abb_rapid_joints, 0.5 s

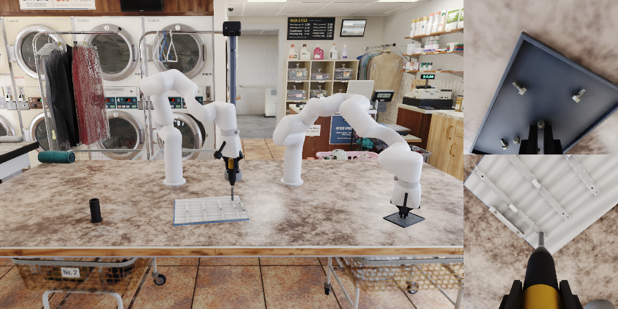R joints 118 -15 -69 129 -8 58 89, 338 -7 193, -11 8 -99, -57 -82 0, 36. L joints -23 43 -18 91 -3 53 -65, 501 723 31, -23 15 -96, -52 -86 0, 6. Camera 1715 -6 627, -96 0 -27, 0 100 0
T_ROB_R: MoveAbsJ [118.2,-15.2,-69.1,128.7,-7.6,57.7,88.9], vmax, fine, tool0;
T_ROB_R: g_MoveTo 35.8;
T_ROB_L: MoveAbsJ [-22.7,42.9,-17.7,91.2,-3.5,53.4,-65.3], vmax, fine, tool0;
T_ROB_L: g_MoveTo 6.1;

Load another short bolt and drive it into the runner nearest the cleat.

T_ROB_R: MoveAbsJ [118.3,-14.8,-69.3,129.3,-7.4,56.7,88.7], vmax, fine, tool0;
T_ROB_R: g_MoveTo 1.1;
T_ROB_L: g_MoveTo 8.1;
